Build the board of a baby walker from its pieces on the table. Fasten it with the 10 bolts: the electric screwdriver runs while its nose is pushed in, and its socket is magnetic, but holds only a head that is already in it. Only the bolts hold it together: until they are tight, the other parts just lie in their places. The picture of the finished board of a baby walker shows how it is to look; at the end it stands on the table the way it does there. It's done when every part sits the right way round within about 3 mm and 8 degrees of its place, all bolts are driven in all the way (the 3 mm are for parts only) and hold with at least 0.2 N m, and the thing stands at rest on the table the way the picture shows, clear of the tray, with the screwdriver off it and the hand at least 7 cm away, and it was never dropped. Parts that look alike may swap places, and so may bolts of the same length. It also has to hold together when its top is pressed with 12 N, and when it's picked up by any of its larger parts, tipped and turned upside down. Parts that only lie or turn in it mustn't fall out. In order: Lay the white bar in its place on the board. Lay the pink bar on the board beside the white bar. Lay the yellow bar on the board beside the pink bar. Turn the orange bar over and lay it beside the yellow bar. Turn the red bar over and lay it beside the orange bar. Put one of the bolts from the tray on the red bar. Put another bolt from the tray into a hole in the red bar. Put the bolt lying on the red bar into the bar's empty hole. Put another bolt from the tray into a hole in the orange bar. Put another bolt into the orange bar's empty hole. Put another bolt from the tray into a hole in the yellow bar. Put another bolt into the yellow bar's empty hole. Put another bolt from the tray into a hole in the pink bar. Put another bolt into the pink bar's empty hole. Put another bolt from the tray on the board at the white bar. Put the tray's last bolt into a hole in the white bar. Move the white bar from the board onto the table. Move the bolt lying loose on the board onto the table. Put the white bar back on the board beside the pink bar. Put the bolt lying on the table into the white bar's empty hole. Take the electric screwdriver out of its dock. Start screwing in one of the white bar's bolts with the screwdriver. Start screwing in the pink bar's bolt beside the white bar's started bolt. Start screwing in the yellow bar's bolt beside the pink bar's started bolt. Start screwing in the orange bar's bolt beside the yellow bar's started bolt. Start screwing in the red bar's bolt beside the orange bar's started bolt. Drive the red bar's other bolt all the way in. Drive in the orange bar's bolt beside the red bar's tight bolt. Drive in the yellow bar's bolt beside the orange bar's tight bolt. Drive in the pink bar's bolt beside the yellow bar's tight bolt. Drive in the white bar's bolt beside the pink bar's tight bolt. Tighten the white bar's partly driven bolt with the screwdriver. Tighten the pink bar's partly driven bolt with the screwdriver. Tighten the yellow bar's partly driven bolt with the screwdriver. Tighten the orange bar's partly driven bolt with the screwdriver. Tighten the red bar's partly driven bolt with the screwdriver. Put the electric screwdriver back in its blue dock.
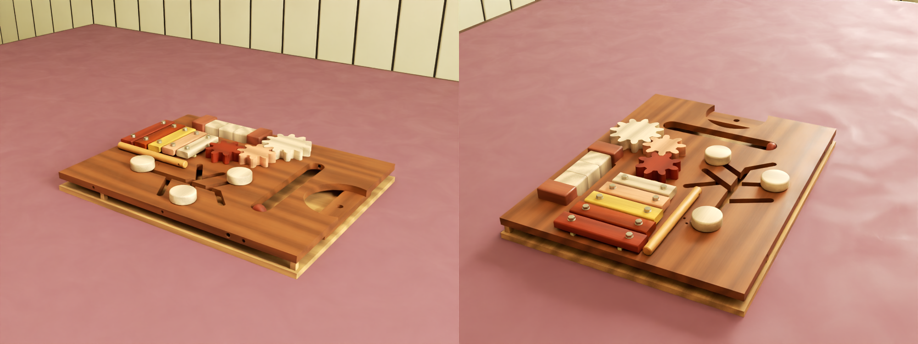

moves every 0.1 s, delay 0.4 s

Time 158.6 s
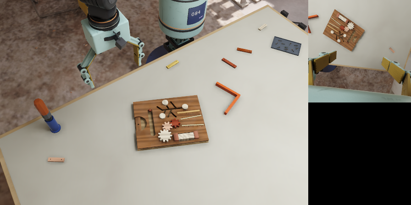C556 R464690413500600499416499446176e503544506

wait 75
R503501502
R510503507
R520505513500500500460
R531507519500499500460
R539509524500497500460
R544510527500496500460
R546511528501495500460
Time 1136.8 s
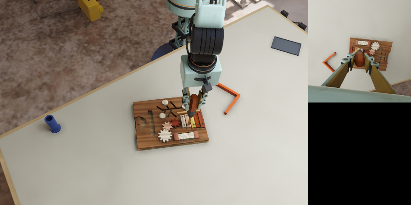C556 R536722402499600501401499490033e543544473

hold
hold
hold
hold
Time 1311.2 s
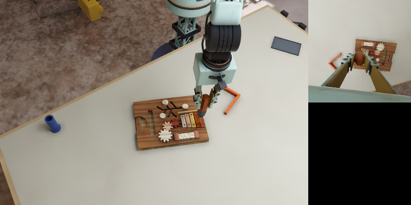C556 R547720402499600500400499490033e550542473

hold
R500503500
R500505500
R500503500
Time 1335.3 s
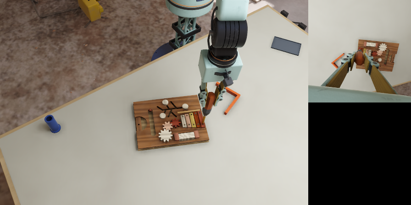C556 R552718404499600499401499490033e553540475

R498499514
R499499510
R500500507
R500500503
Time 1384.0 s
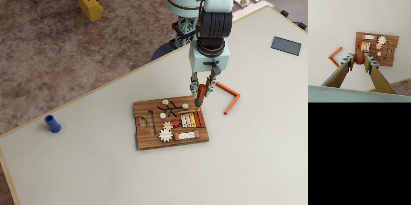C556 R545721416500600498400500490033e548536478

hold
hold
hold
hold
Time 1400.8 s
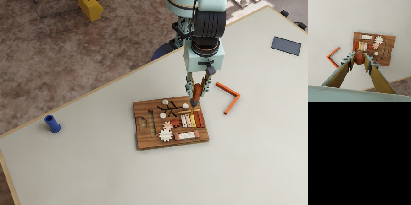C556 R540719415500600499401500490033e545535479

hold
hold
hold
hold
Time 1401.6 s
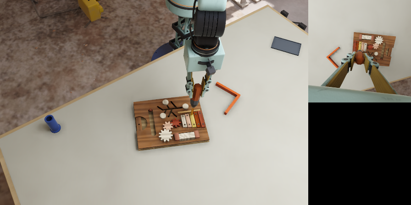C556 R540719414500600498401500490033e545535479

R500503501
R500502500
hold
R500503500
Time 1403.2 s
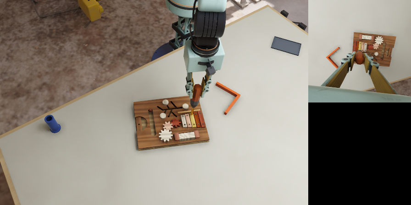C556 R541720414500600498401500490033e545535479

hold
hold
R500503500
hold
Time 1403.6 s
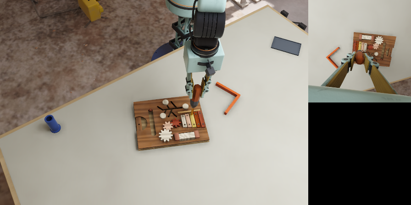C556 R540720414500600498401500490033e544536479

hold
hold
hold
hold
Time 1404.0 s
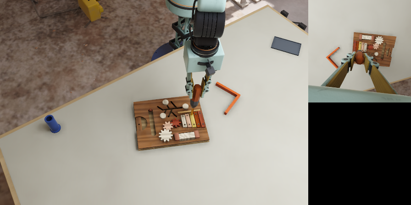C556 R540720414500600498401500490033e544536479

R499504500
R500503500
hold
hold
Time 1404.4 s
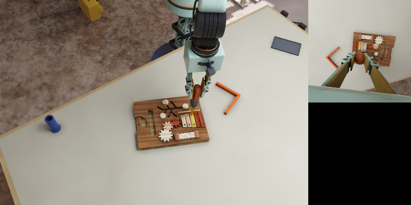C556 R541720415500600498401500490033e544536478

R500501501
R499499500
R500499500
hold
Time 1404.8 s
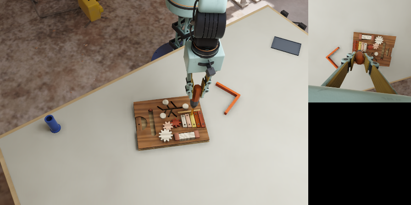C556 R540720414500600498401499490033e545536478

R500502500
R500500501
hold
R500499500
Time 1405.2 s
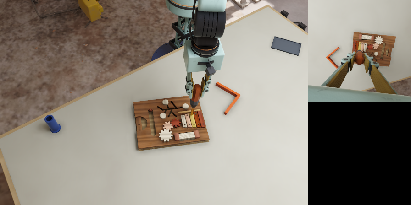C556 R540720414500600498401500490033e544535479

R500500500
hold
hold
R500499500
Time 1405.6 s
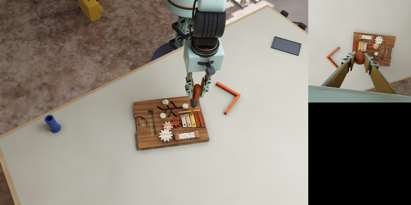C556 R540719415500600498401500490033e545535479

hold
hold
hold
hold
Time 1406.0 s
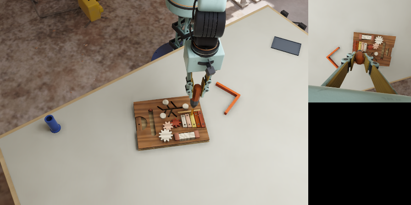C556 R540719414500600498401500490033e544535479

hold
hold
hold
hold
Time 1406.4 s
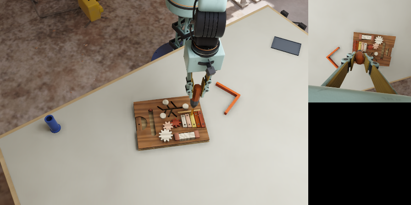C556 R540719414500600498401500490033e545535479

hold
hold
hold
hold
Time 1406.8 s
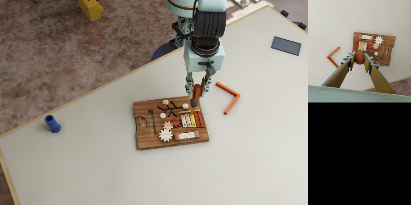C556 R541719414500600498401500490033e544535479

hold
hold
hold
hold
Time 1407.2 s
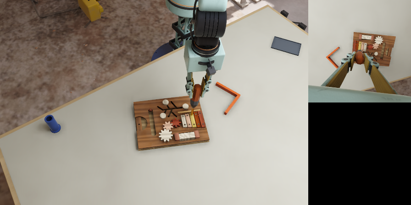C556 R541719414500600498401500490033e545535479

R500502501
hold
R500503501
hold
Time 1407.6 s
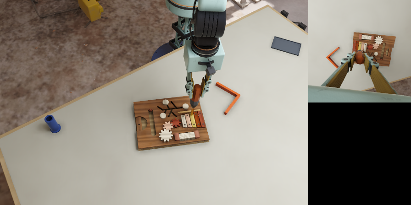C556 R540719414500600498401500490033e545535479

R500503500
hold
R500503500
hold
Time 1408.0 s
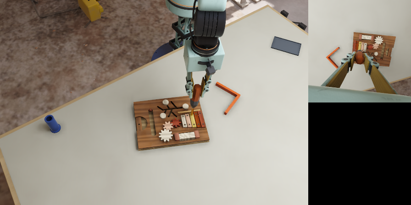C556 R540719415500600498401500490033e545535479

R500503500
hold
hold
R500503501
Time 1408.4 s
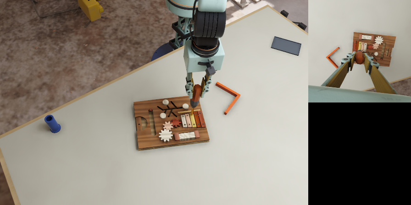C556 R540720414500600498401500490033e545535479

hold
hold
R500503500
hold
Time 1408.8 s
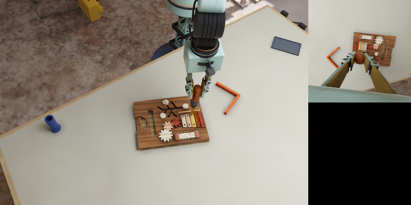C556 R540720414500600498401500490033e544536478

R499503500
hold
hold
R500504501
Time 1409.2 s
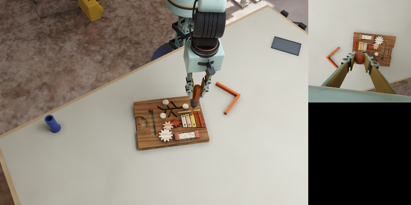C556 R541720414500600498401500490033e544536478

R500505501
R500503500
R500502500
R500503500
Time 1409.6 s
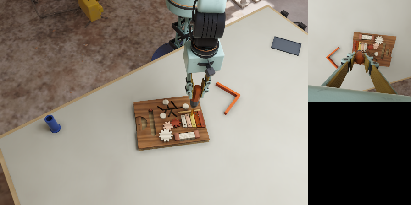C556 R540720414500600498401500490033e544536478

R500504501
hold
hold
hold
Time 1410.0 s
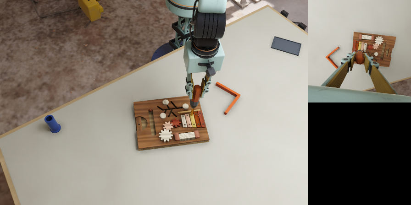C556 R540720414500600498401500489033e545536478

R500503500
hold
hold
hold
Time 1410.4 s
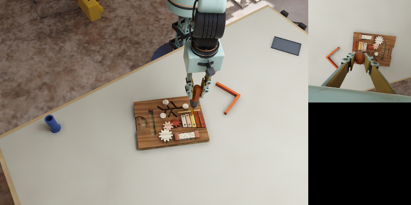C556 R540721415500600498401500490033e544536478

hold
hold
hold
hold
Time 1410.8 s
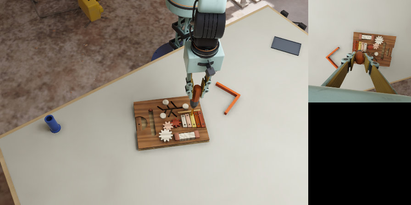C556 R540721415500600498401500490033e545536478

hold
R500504500
hold
hold
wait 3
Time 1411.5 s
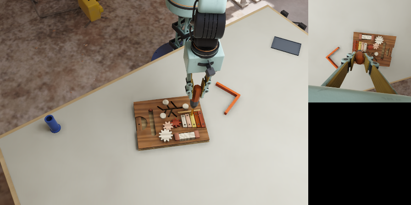C556 R540721414500600498401500490033e545536478

R500503500
hold
hold
hold
hold
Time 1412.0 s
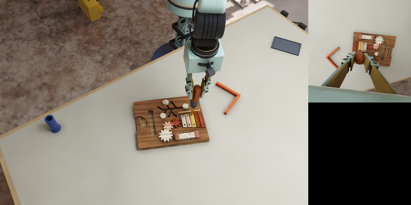C556 R540721414500600498401500490033e545536478

hold
hold
hold
hold
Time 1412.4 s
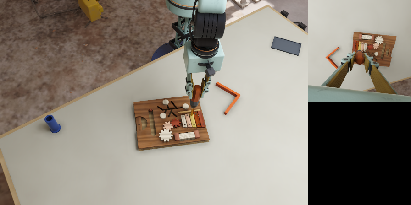C556 R540721415500600498401500490033e544536478

hold
hold
hold
hold
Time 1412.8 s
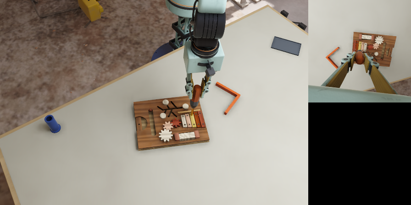C556 R540721415500600498401500490033e544536478

hold
hold
hold
hold
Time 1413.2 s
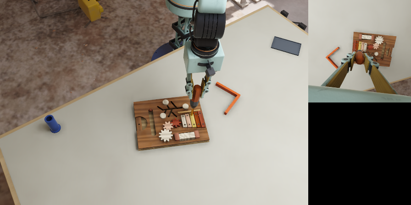C556 R540721415500600498401500490033e545536478

hold
hold
hold
hold
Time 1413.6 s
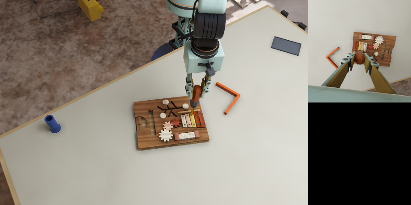C556 R540721415500600498401500490033e545536478

hold
hold
R500501500
R500495500
R499490500
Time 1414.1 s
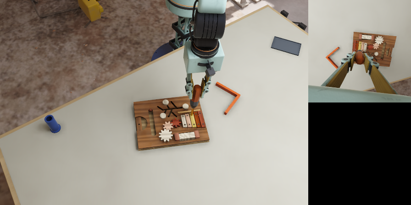C556 R540721415500600498401500490033e544536478

R495488498
R491488497
R489493496
R490498496
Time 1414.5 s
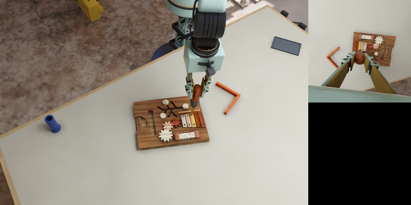C556 R540719414500600498401500490033e545536479

R493501497
R496501499
hold
hold
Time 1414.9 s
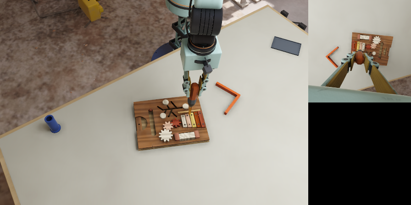C556 R537716413500600499401500490033e543534480

hold
hold
hold
hold
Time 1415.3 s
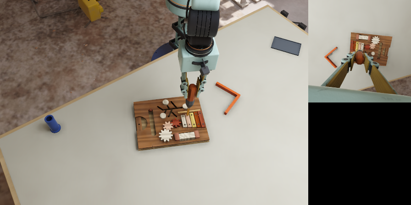C556 R535717413500600498401500490033e541535480

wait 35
R499499501499500499500
R498499502
R498499501
R499500500
hold
R500500500
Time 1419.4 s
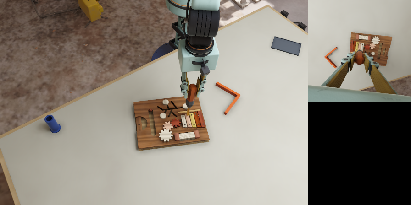C556 R535717413500600498401500490033e541534480

hold
R500500500500497500500
R500501500500489500500
R500501500500483500500
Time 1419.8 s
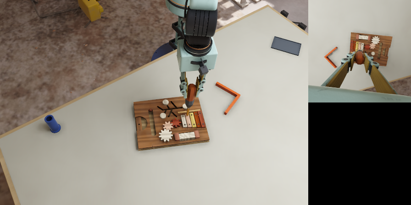C556 R535717413501600498401501490033e540535480

R500500500500481499500
R500500500500481499500
R500500500500481499500
R501500500500484500500
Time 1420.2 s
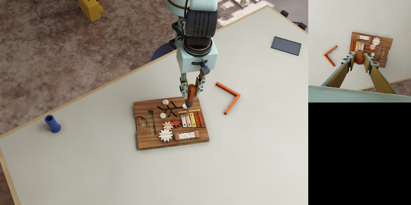C556 R535718413501600498401500483033e540535479

R501498500
R501497500
R502498500500500501500
R502500500500503501500
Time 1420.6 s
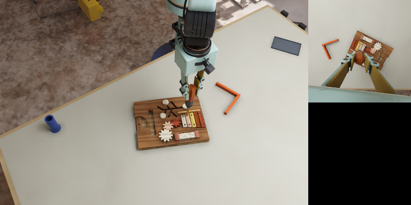C556 R535718413502600498411501454033e540535479

R501501499500511501500
R500501500500517500500
R500501500500519500500
R500502500500519500500
